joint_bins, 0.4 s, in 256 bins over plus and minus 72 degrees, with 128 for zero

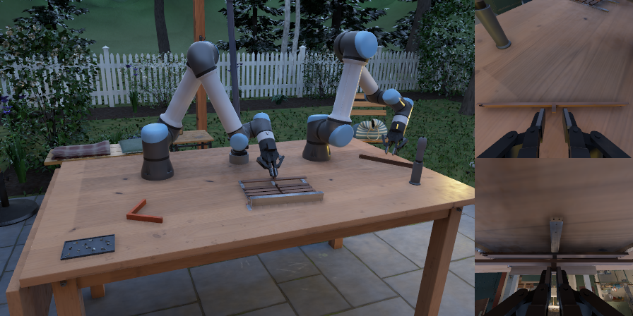R joints 64 29 124 174 136 -117, 330 43 61, 75 -9 -65, 12 99 0, 7. L joints -96 12 123 98 72 -156, 236 747 63, 36 -53 -77, -82 -57 1, 26. Camera 1639 -570 612, -90 31 -32, 32 95 1

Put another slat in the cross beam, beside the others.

128 128 128 128 128 128 0 128 128 128 128 128 128 77
